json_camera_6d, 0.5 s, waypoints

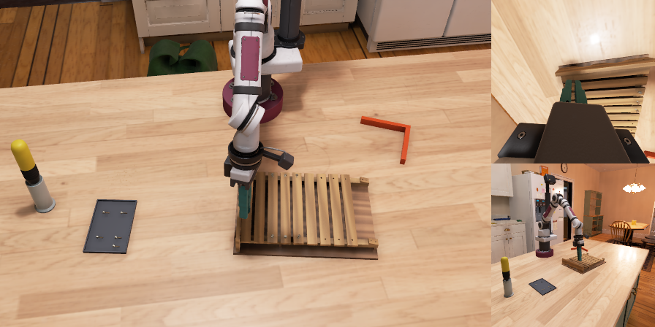R -2 100 1131, -1 77 64, 29 -61 74, 6. Camera 995, 0 -68 -74
{"arm": {"position": [-0.002, 0.100, 1.131], "rotation": [-0.956, -0.197, 0.217, 0.293, -0.608, 0.738], "gripper": 0.006}}

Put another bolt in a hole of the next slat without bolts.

{"arm": {"position": [0.155, 0.119, 1.108], "rotation": [-0.915, -0.312, -0.255, 0.058, -0.727, 0.684], "gripper": 0.004}}
